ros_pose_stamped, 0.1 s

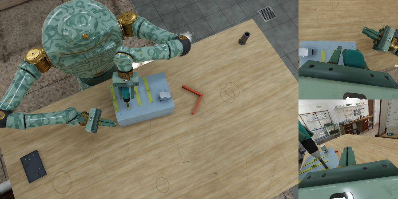R 551 -35 227, 58 82 -3, 82 -58 -1, 2. L 474 74 296, 46 -24 -86, -38 -92 5, 41. Base. Camera 864 8 1384, -29 13 -95, 43 90 0
right_pose: {position: {x: 0.5509, y: -0.0348, z: 0.2270}, orientation: {x: -0.639, y: -0.329, z: -0.616, w: 0.322}}
right_gripper: {position: 0.0018}
left_pose: {position: {x: 0.4738, y: 0.0738, z: 0.2961}, orientation: {x: 0.946, y: -0.181, z: 0.257, w: 0.075}}
left_gripper: {position: 0.0412}
base: {forward: 0.0000, left: 0.0000, turn_left: 0.000}

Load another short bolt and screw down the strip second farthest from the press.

right_gripper: {position: 0.0000}
left_pose: {position: {x: 0.4710, y: 0.0754, z: 0.2926}, orientation: {x: 0.948, y: -0.181, z: 0.251, w: 0.074}}
base: {forward: -0.0001, left: 0.0000, turn_left: 0.000}
